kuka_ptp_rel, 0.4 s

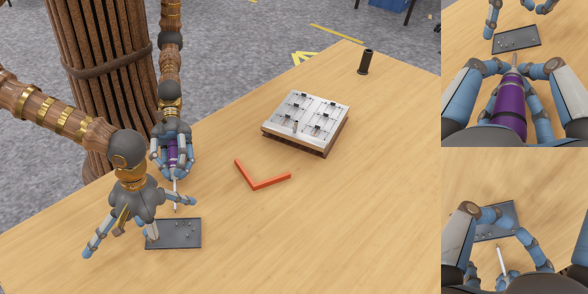R joints 54 82 -112 84 84 -67 -137, 713 -404 817, -1 0 -100, -99 17 1, 13, tips 0 -16 163, 146 0 157, 0 16 163, -144 0 160. L joints 41 -6 -80 102 -6 -35 120, 611 -227 815, 72 -55 -41, -36 -81 46, 19, tips 0 20 177, 21 0 177, 0 -19 177, -17 0 177. Torso joints 367. Base. Camera 1260 -660 1630, -53 51 -68, 69 72 0

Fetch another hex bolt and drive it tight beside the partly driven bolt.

R: GRIP(12.3)
L: PTP_REL {A1 -3.94, A2 -2.41, A3 5.94, A4 1.48, A5 2.08, A6 -0.15, A7 -4.52}
L: GRIP(4.6)
